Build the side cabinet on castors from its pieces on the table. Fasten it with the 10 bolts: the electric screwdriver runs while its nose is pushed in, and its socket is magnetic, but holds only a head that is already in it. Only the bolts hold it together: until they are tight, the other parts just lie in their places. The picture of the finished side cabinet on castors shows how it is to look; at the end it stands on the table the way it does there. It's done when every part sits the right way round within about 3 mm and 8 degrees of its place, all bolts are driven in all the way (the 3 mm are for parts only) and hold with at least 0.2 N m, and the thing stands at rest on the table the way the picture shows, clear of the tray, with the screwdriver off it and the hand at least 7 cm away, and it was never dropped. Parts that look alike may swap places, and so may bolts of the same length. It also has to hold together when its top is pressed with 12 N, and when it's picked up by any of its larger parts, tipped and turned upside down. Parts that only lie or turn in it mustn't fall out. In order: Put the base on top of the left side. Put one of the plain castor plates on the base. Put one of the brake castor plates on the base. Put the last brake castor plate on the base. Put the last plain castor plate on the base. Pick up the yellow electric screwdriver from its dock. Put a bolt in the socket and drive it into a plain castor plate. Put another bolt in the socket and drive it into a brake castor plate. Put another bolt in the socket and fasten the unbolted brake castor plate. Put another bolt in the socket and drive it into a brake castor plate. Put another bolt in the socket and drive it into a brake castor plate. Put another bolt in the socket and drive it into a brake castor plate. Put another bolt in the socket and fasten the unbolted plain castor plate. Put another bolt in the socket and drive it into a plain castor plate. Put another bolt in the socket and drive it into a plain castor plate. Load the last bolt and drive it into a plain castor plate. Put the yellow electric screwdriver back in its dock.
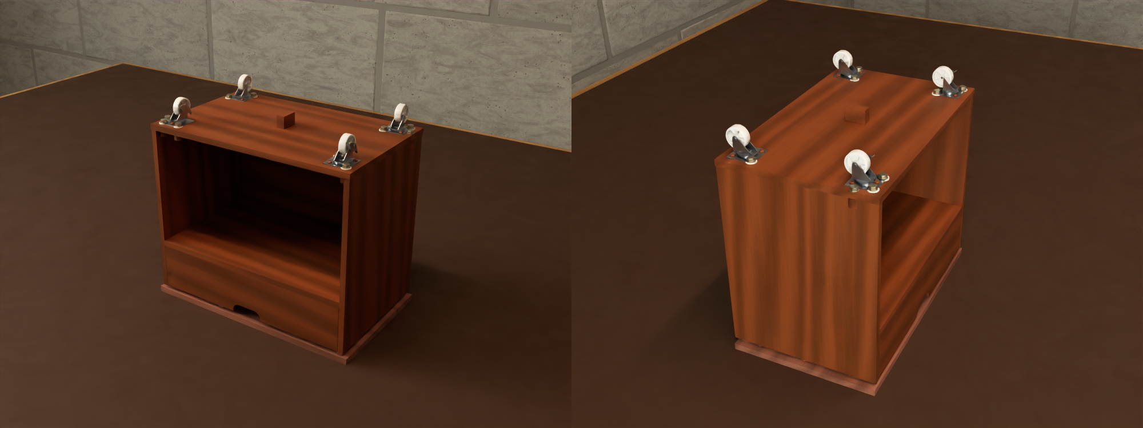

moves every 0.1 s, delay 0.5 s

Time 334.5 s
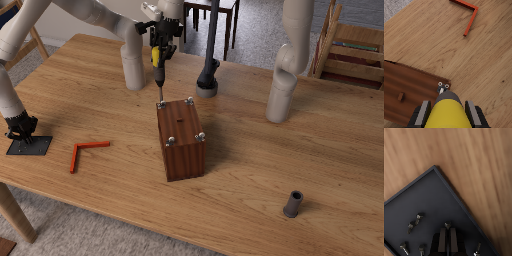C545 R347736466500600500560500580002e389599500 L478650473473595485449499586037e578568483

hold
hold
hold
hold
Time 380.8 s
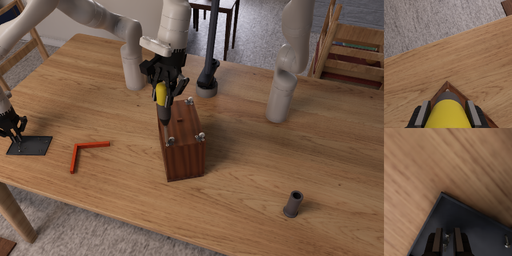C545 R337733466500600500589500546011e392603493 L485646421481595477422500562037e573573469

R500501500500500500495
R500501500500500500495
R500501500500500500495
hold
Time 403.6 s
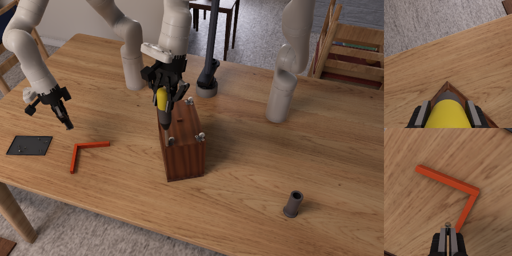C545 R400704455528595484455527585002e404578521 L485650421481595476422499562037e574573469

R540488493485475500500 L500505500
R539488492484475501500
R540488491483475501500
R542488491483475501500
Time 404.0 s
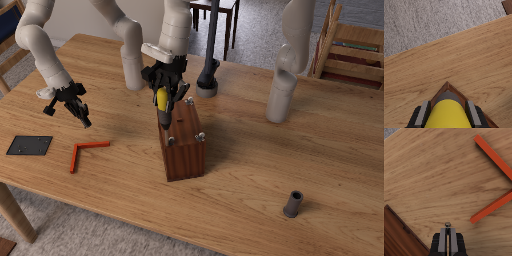C545 R417698452536591480426541554002e405576526 L485650421480595476422499562037e574573469

R542490492483476501500e488504502
R543491492482476501500
R542491492481476502500
R542491492480476502500
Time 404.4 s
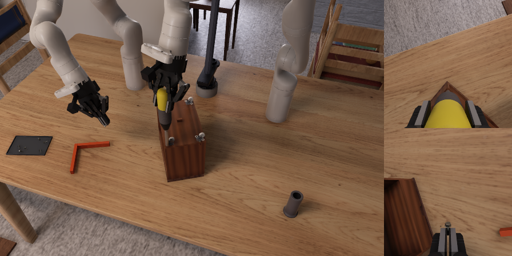C545 R435693449544586475413548512002e404575529 L485651421481595476422499562037e574573469

R541491492479477502500
R541494492479478503500
R541497492479479503500
R540500492479479503500
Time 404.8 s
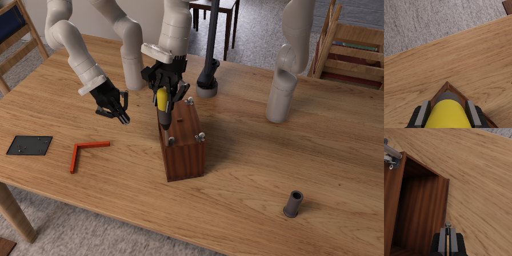C545 R453689445552580471416543467002e400576530 L485651421481595476422499562037e574573469

R533505493482483503500
R524510495486488502500
R514512498492493501500
R505511500
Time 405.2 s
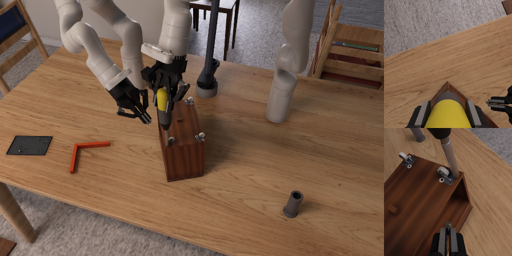C545 R471685442560573467433523429002e395580526 L485651421481595476422499562037e574573469

R501508500
R500505501
hold
hold
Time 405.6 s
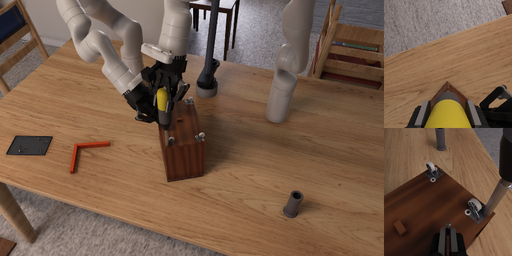C545 R484688440565567465451501413002e388588516 L485651421481595476422499562037e574573469

hold
hold
hold
hold
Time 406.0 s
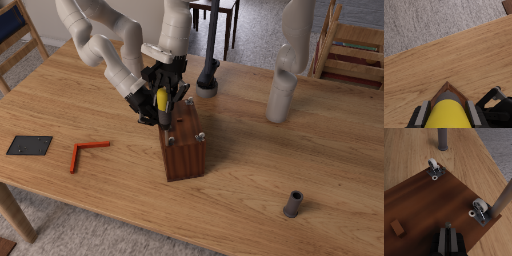C545 R485690440566566464452500412002e386591513 L485651421481595476422499562037e574573469

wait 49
L500502500
L501499500
L501496500
L501491501
L501482501501500500500
L501477501
R499501500
R499499500500500500500 L500499500
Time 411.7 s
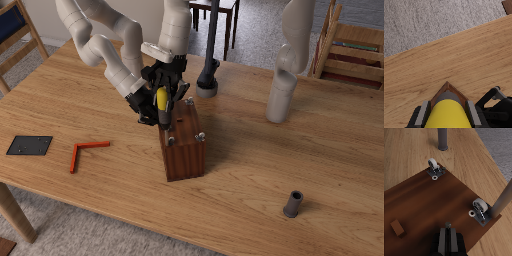C545 R485690440565566464452500412002e387591513 L485650421480595476422499562037e574573469

R498496500499500499500
R498493500498500496500 L502492502501499503500
R498491501496500492500 L507484505503498506500
R495492502493500488500 L514479508505498510500
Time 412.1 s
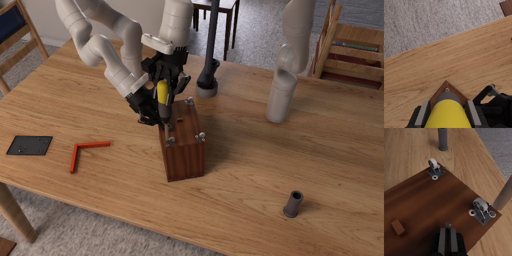C545 R485690440566566464452500412002e386591513 L486644422480595477422498562037e575573470

R494493503492500486500 L519483513507498513500
R495494503493500487500 L522490514508497513500
R496496502495500491500 L521496514508498512500
R498498501497500495505 L517500512506498509500
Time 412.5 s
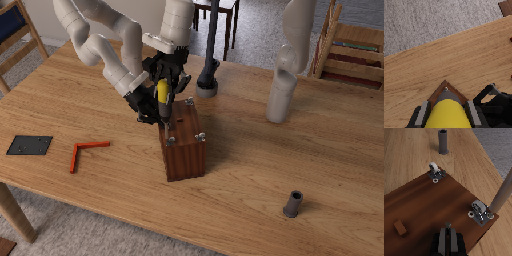C545 R484688440568563463452500412002e384592514 L486643422478595478421496561037e575572470

R499499500 L511503508504498506500
L505501504503499504500
hold
L501499500
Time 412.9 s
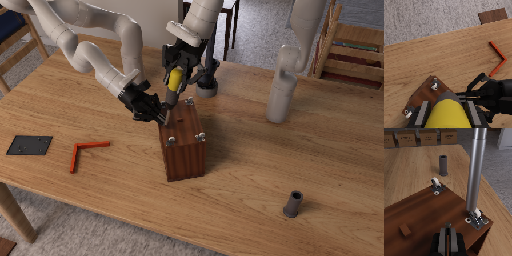C545 R482685441578546457452500412002e363613516 L494637427461591486421476557037e590567480

hold
hold
hold
hold
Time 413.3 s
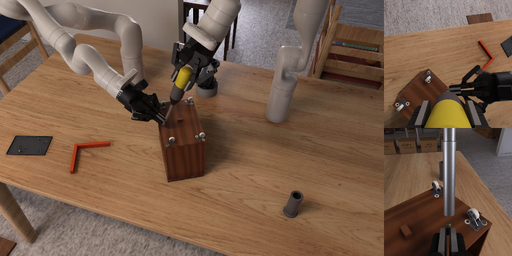C545 R482685441579543456452500412002e358619516 L498638430454588490423466554037e596565488

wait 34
R500498500
R500497500
R500497500
R500497500
R501496499 L500499500
R501496499
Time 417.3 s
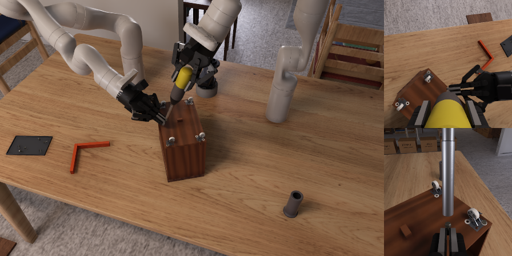C545 R482685441579543456452500412002e358619516 L498638431454588490423466554037e596565488

R502496500
R501496499
R501495499
R501495499
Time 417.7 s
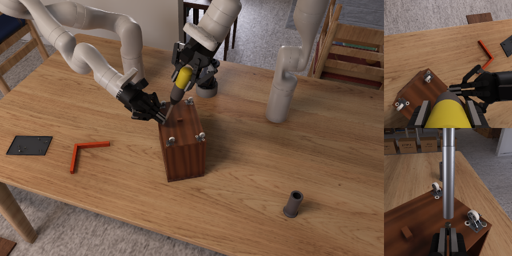C545 R482684441579543457452500412002e359618517 L498638431454588490423466554037e596565488

R502495499
R502495499
R502494499
R502495499
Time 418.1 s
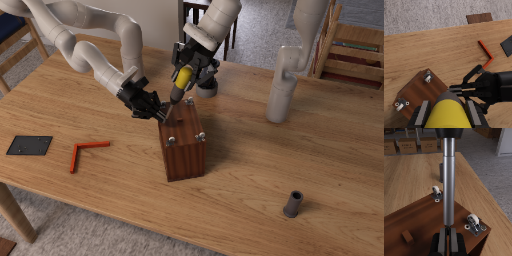C545 R482682441579543457452500412002e360616517 L498638430454588490423466554037e596565488

R502496499
hold
hold
R501499500
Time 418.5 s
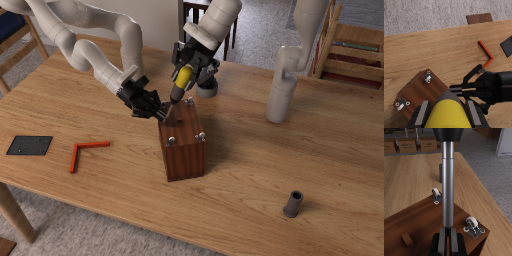C545 R483681441579544457452500412003e361614517 L498637430454588490423466554037e596565488

R501501501
R500501501
R500501500
hold
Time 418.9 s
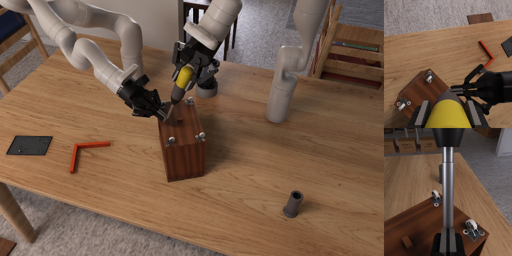C545 R483680440579544456452500412000e361614518 L499637430454588490423466554037e596565488

R501500500
hold
hold
hold
